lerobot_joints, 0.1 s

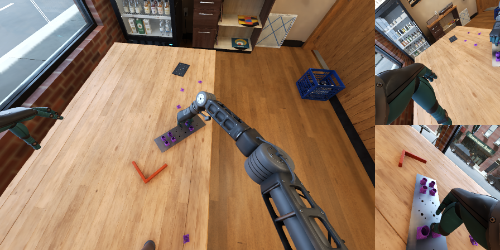R joints 67 -1 -77 39 103 -68 -77, 586 76 31, 0 0 -100, -26 96 0, 13, tips 15 28 124, 15 68 126, 7 43 74, -10 40 66. L joints -21 52 58 125 71 -96 2, 358 526 285, 0 0 -100, -100 0 0, 96, tips 15 12 123, 21 -106 124, 4 -106 125, -13 -107 122. Torso joints 304. Base. Head 8 61. Camera 225 9 691, 48 7 -87, 14 -99 0
{"right_j1.pos": 67.5, "right_j2.pos": -0.6, "right_j3.pos": -77.4, "right_j4.pos": 38.5, "right_j5.pos": 102.7, "right_j6.pos": -67.9, "right_j7.pos": -77.0, "right_grip.pos": 13, "right_thumb_x.pos": 15.4, "right_thumb_y.pos": 27.8, "right_thumb_z.pos": 124.1, "right_index_x.pos": 14.8, "right_index_y.pos": 67.7, "right_index_z.pos": 125.8, "right_middle_x.pos": 6.7, "right_middle_y.pos": 43.4, "right_middle_z.pos": 73.8, "right_ring_x.pos": -10.1, "right_ring_y.pos": 40.4, "right_ring_z.pos": 65.8, "left_j1.pos": -21.0, "left_j2.pos": 52.4, "left_j3.pos": 58.2, "left_j4.pos": 124.9, "left_j5.pos": 71.4, "left_j6.pos": -96.3, "left_j7.pos": 1.6, "left_grip.pos": 100, "left_thumb_x.pos": 15.0, "left_thumb_y.pos": 12.0, "left_thumb_z.pos": 123.1, "left_index_x.pos": 21.1, "left_index_y.pos": -105.6, "left_index_z.pos": 124.2, "left_middle_x.pos": 4.0, "left_middle_y.pos": -106.2, "left_middle_z.pos": 125.3, "left_ring_x.pos": -12.6, "left_ring_y.pos": -106.9, "left_ring_z.pos": 121.5, "t1.pos": 304.0, "forward.pos": 0.0, "left.pos": 0.0, "turn_left.pos": 0.0, "pan.pos": 7.9, "tilt.pos": 60.7}

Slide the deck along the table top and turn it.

{"right_j1.pos": 68.5, "right_j2.pos": -5.1, "right_j3.pos": -79.4, "right_j4.pos": 33.0, "right_j5.pos": 105.8, "right_j6.pos": -72.0, "right_j7.pos": -84.9, "right_grip.pos": 12, "right_thumb_x.pos": 14.9, "right_thumb_y.pos": 28.6, "right_thumb_z.pos": 123.9, "right_index_x.pos": 14.8, "right_index_y.pos": 66.6, "right_index_z.pos": 125.7, "right_middle_x.pos": 6.6, "right_middle_y.pos": 43.4, "right_middle_z.pos": 73.9, "right_ring_x.pos": -10.1, "right_ring_y.pos": 40.4, "right_ring_z.pos": 65.9, "left_j1.pos": -21.2, "left_j2.pos": 52.0, "left_j3.pos": 58.2, "left_j4.pos": 125.0, "left_j5.pos": 71.3, "left_j6.pos": -96.3, "left_j7.pos": 1.4, "left_grip.pos": 100, "left_thumb_x.pos": 15.0, "left_thumb_y.pos": 12.0, "left_thumb_z.pos": 123.1, "left_index_x.pos": 21.1, "left_index_y.pos": -105.6, "left_index_z.pos": 124.2, "left_middle_x.pos": 4.0, "left_middle_y.pos": -106.2, "left_middle_z.pos": 125.3, "left_ring_x.pos": -12.6, "left_ring_y.pos": -106.9, "left_ring_z.pos": 121.5, "t1.pos": 305.6, "forward.pos": 0.0, "left.pos": -0.2, "turn_left.pos": 0.0, "pan.pos": 7.9, "tilt.pos": 60.7}
